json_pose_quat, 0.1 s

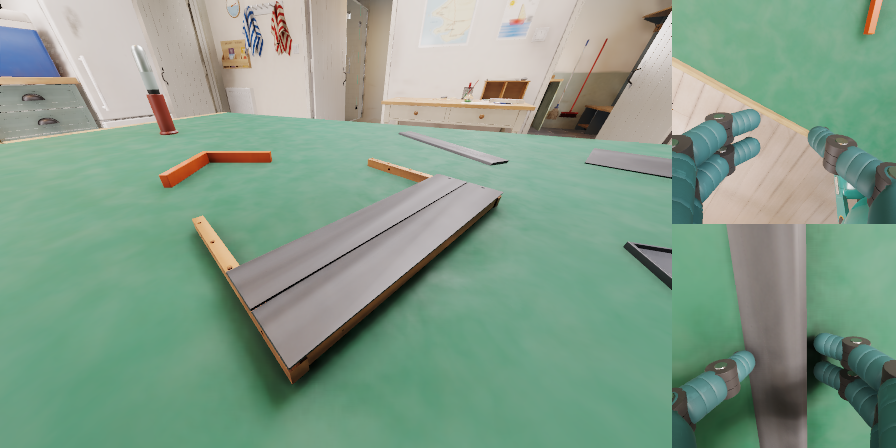R 504 -603 18, 3 -3 -100, 64 -76 4, 43, tips 0 -30 145, 12 30 146, -12 30 146. L 400 401 258, 0 0 -100, 3 -100 0, 34, tips 0 26 145, 12 -25 147, -12 -25 147. Base. Camera 180 -1 137, 84 -1 -54, -1 -100 0
{"right": {"position": [0.504, -0.603, 0.018], "rotation": [0.021, 0.939, 0.343, 0.008], "gripper": 0.043, "thumb": [0.000, -0.030, 0.145], "index": [0.012, 0.030, 0.146], "middle": [-0.012, 0.030, 0.146]}, "left": {"position": [0.400, 0.401, 0.258], "rotation": [0.001, -1.000, -0.013, -0.002], "gripper": 0.034, "thumb": [0.000, 0.026, 0.145], "index": [0.012, -0.025, 0.147], "middle": [-0.012, -0.025, 0.147]}, "base": [0.000, 0.000, 0.000]}

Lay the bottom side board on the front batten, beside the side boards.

{"right": {"position": [0.502, -0.601, 0.014], "rotation": [0.015, 0.939, 0.343, 0.006], "gripper": 0.038, "thumb": [0.000, -0.027, 0.145], "index": [0.012, 0.027, 0.146], "middle": [-0.012, 0.027, 0.146]}, "left": {"position": [0.401, 0.400, 0.258], "index": [0.012, -0.025, 0.146]}}
